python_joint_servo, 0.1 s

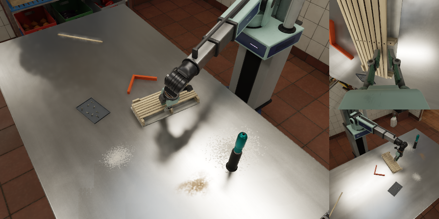R joints -18 85 123 125 -19 -94 25, 712 136 59, -3 -36 -93, 11 92 -36, 22. Torso joints 605. Base. Camera 1202 821 987, -38 -54 -75, -82 58 0
arm.servo_j([-0.311, 1.480, 0.123, 0.125, -0.336, -1.636, 0.435])
arm.gripper.move(0.022)
torso.move(0.605)
base.move(0.000, 0.000, 0.000)

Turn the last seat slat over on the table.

arm.servo_j([-0.312, 1.489, 0.123, 0.125, -0.336, -1.645, 0.433])
arm.gripper.move(0.025)
